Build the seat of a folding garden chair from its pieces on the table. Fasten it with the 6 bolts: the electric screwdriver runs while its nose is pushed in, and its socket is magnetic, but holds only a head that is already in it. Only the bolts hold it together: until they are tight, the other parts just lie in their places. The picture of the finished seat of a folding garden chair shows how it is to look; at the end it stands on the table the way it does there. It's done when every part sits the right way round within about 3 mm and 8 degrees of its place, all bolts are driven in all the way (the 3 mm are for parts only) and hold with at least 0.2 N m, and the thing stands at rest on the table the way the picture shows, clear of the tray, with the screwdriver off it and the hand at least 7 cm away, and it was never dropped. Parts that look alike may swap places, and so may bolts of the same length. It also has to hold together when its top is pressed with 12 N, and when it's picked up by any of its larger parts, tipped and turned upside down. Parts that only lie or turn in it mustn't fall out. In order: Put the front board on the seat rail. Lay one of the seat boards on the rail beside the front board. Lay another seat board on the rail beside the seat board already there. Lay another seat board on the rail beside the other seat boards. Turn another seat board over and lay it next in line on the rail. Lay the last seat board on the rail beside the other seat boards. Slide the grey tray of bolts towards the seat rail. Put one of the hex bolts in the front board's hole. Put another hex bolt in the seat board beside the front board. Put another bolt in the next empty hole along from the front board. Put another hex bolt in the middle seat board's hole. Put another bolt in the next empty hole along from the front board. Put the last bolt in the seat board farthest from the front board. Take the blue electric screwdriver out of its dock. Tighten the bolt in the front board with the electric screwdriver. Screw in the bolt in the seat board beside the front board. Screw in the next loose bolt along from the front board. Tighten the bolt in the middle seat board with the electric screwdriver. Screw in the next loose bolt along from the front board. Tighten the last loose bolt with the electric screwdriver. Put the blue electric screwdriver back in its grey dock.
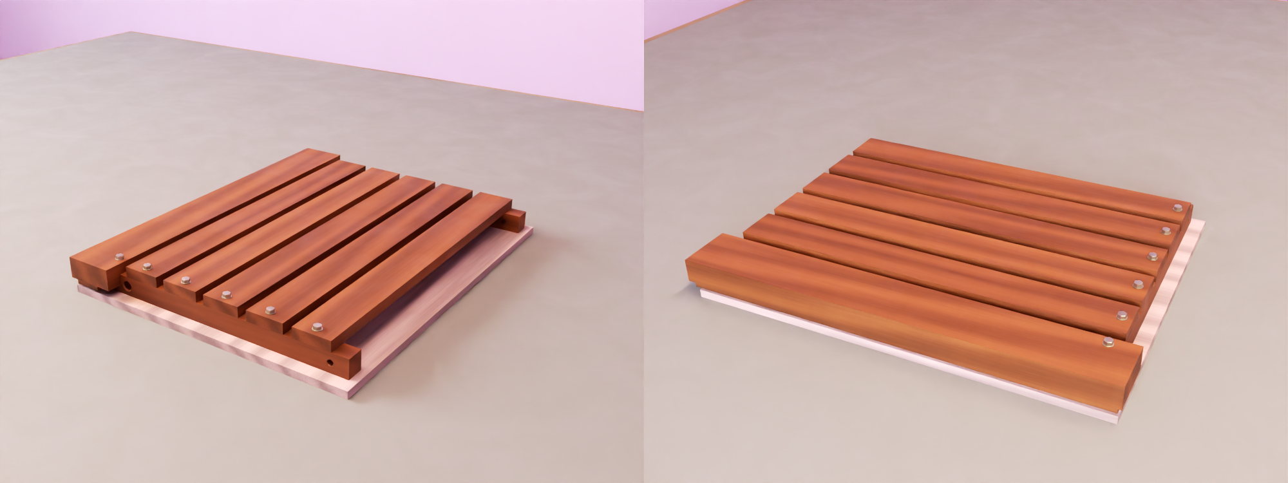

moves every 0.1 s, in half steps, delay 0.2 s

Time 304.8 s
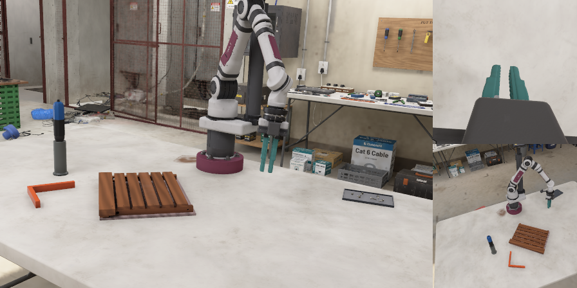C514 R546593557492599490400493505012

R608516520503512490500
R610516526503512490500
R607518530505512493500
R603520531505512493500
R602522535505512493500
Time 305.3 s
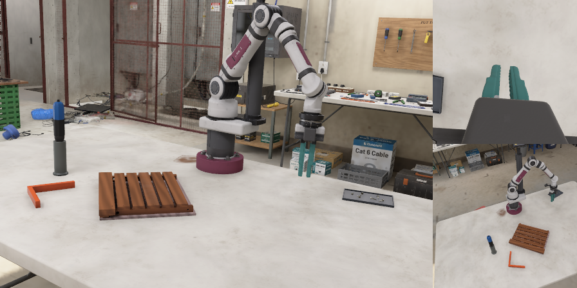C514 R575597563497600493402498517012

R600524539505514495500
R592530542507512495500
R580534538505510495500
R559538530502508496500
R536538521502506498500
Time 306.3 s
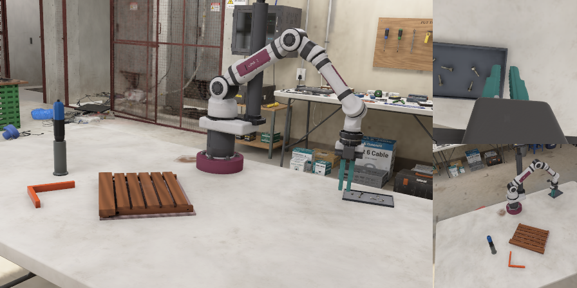C514 R607611576500600499405500532012

hold
hold
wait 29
R496506498
R495512495
R497514496
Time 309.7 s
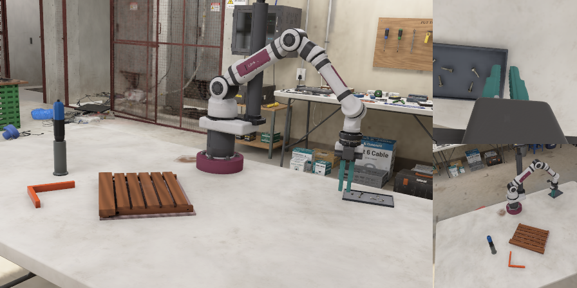C514 R607611576501600499405501532012

R498514498
R498512498
R498508500
R498504500
hold
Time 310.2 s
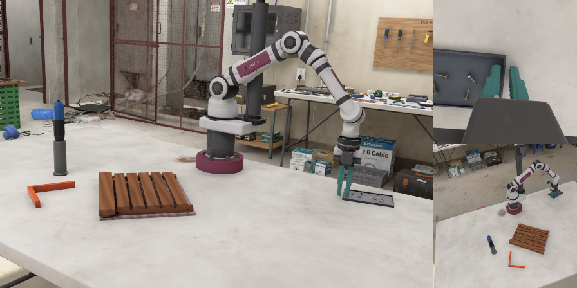C514 R606615575501600499405501532012

hold
R500500500500500500488
hold
hold
hold
hold
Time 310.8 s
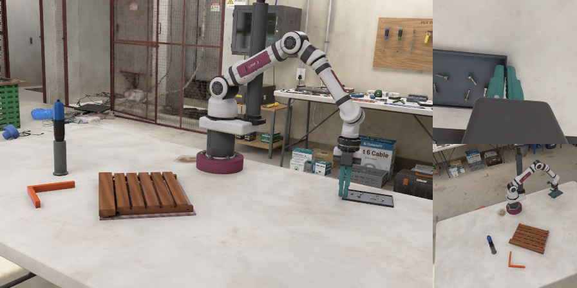C514 R606615575501600499405501532002

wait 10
R494500499
R490500499
R480500498
R472500497
R463500493
R455500492
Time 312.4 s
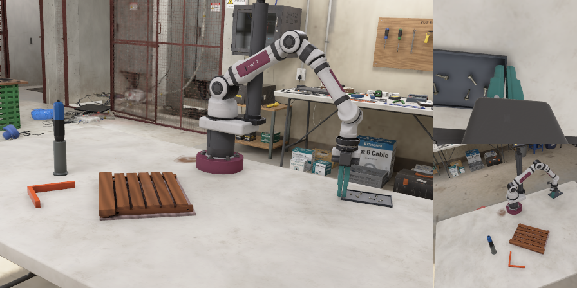C514 R604615575502600499405502532003

R452500494
R452500494
R452500494
R452500494
R448500495
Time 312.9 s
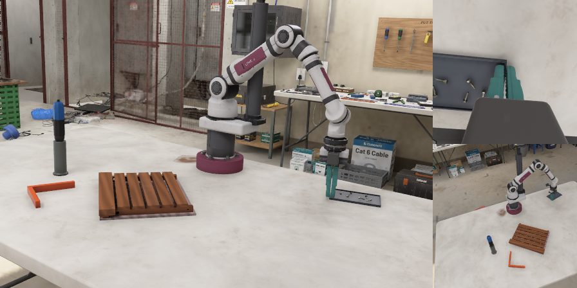C514 R594615573502600499405502532003

R446500495
R446500495
R448500495
R450500496
R450502496
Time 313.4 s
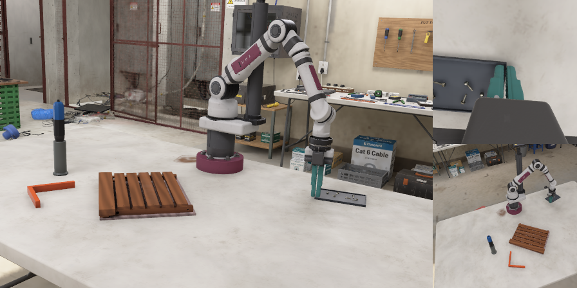C514 R582615571502600499405502532003

R448502494
R451502492
R450502494
R450502496
R448500495
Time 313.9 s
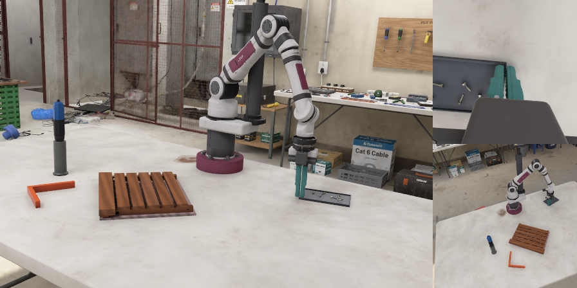C514 R570615569502600499405502531003

R450500496
R454498494
R457498493
R465498494
R472500495
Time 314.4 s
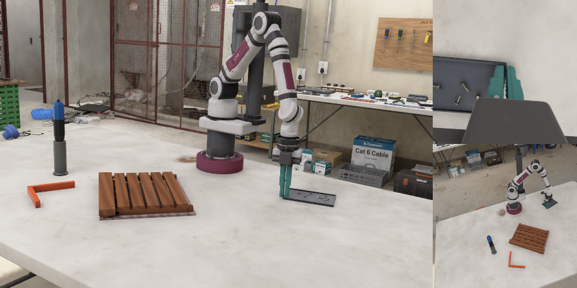C514 R558615568501600499405502531003

R482500498
R488500500
hold
R496498500
hold
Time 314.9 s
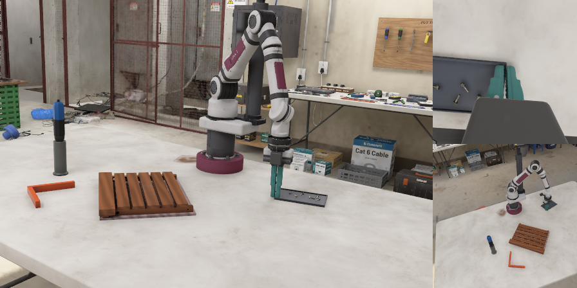C514 R553615567501600499405502532003

hold
hold
hold
R498498500500500500514
R498498500500500500508
hold
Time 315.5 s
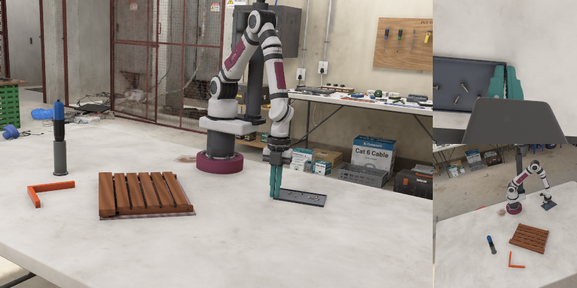C514 R552615567501600499405501532003

hold
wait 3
R500500498
R500498498
R502486498
R502474498
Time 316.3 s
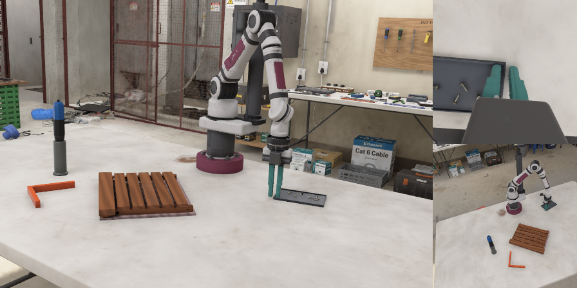C514 R552615567501600500405501532011

R502474500
R500480500
R500490500
R500496500
hold
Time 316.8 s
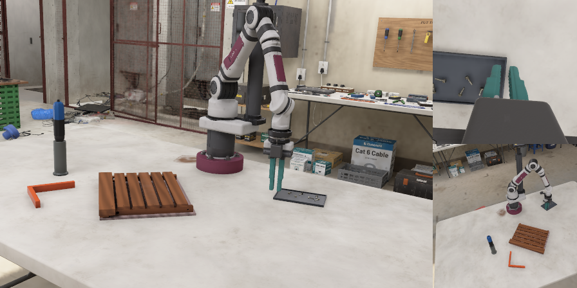C514 R552610566501600499405501532011

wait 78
R500494500
R502490500
R505486505507504495500
R509482507516508488500
R515486512525512479500
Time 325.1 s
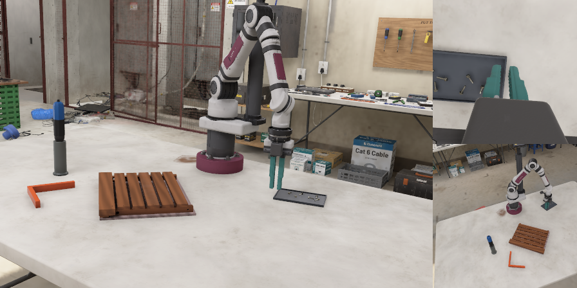C514 R552608566501600499405501532011

R522494515532514474500
R526498517538516472500
R528498520542518473500
R528498520544518473500
R526502517543516475500
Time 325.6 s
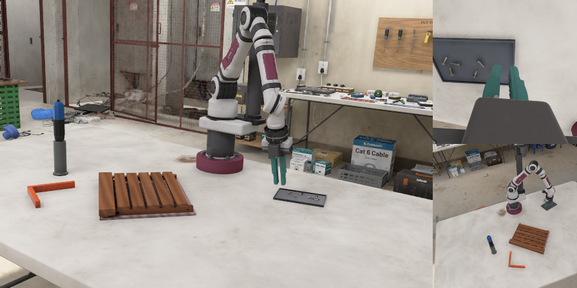C514 R556606570520595522410508543011

R524506517545514477500
R522508515543512481500
R517514512534510486500
R511520507523506491500
R506520503513504496500
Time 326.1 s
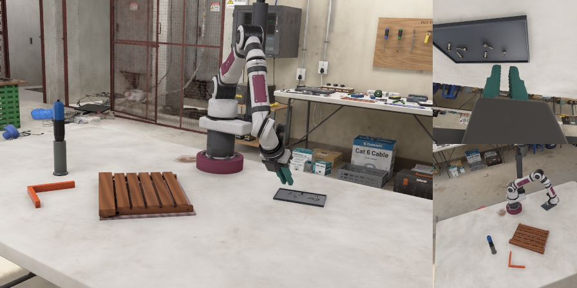C514 R563607574542573553419504559011

R502516500
R500510500
hold
hold
hold
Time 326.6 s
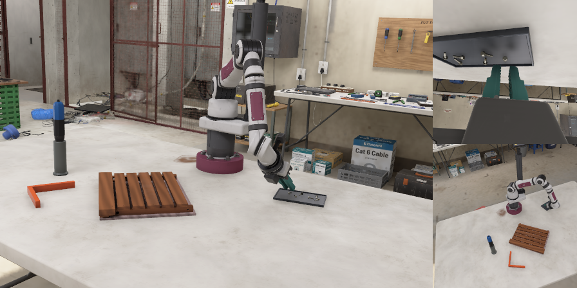C514 R564611575547565560421501561011

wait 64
R500498500
R500494502
R500490502
R502490500500504500500
R502492498502506500500
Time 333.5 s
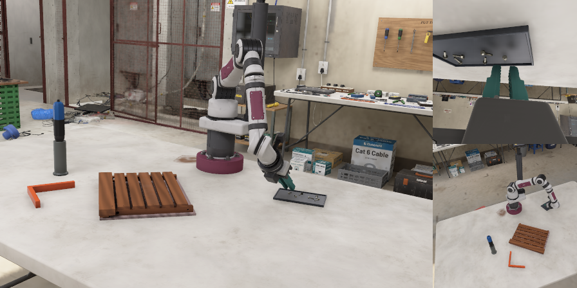C514 R564610575547565559421501562011

R502500498502506500500
R502508500500504500500
R500510500
R500508500
R500506500
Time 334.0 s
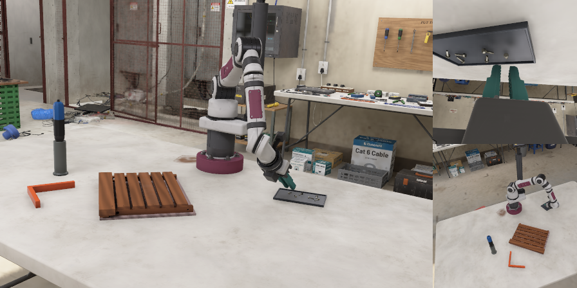C514 R565610575549565558424500565011

hold
R500500500
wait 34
R500502500
R498506500
R498510500
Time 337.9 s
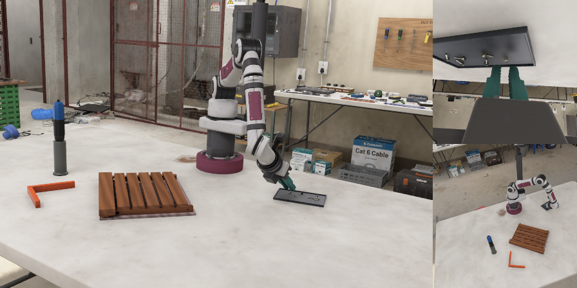C514 R565611575549565558424500565011

R500514500500502498500
R502514500
R500510500
R500506500
hold
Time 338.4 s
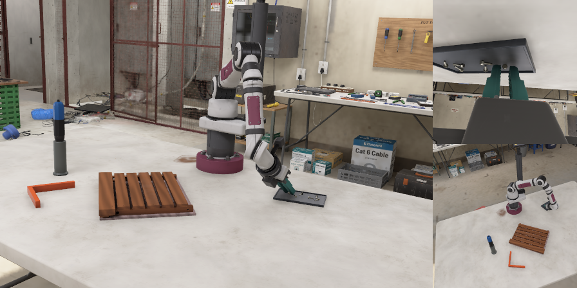C514 R565614575550564558424501565011

R500504500500500502489
hold
hold
hold
hold
hold
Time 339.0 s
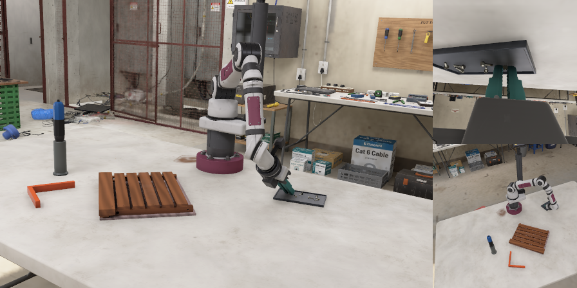C514 R565614575550564558425501566006

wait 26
R500500502
R500494502
R494484497498500502500
R479470489496504503500
R460464481491510507500
R439464468484516512500
R425470458482520518500
